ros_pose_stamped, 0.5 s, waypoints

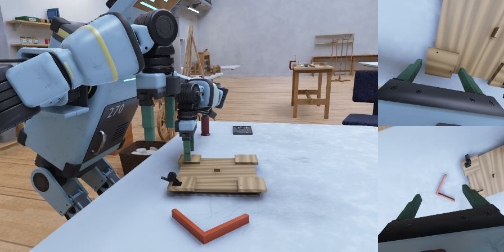R 400 -332 231, -1 0 -100, 1 100 0, 100. L 353 7 54, 0 0 -100, 17 -98 0, 90. Base. Camera 647 -889 385, -30 92 -24, 95 30 -4
right_pose: {position: {x: 0.4003, y: -0.3324, z: 0.2312}, orientation: {x: -0.007, y: -1.000, z: 0.001, w: 0.006}}
right_gripper: {position: 0.1004}
left_pose: {position: {x: 0.3532, y: 0.0066, z: 0.0542}, orientation: {x: -0.996, y: -0.088, z: 0.000, w: 0.001}}
left_gripper: {position: 0.0905}
base: {forward: 0.0000, left: 0.0000, turn_left: 0.000}

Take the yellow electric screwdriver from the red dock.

right_pose: {position: {x: 0.4004, y: -0.3326, z: 0.2313}, orientation: {x: -0.007, y: -1.000, z: 0.001, w: 0.006}}
left_pose: {position: {x: 0.3534, y: 0.0072, z: 0.0916}, orientation: {x: -0.996, y: -0.088, z: -0.001, w: 0.001}}
base: {forward: 0.0000, left: 0.0002, turn_left: 0.000}
